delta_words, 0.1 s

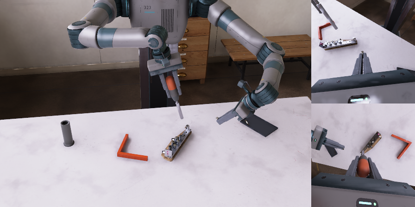R 70 779 1198, 27 96 4, -96 27 -4, 35. L 279 938 1218, -56 76 33, 50 0 86, 4. Base. Camera 1032, 0 57 82, 100 1 0

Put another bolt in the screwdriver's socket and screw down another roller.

R right 1 away 1 close 9 L left 55 down 4 near 9 tipaway 7 ccw 15 tipleft 16 close 3 B500500500
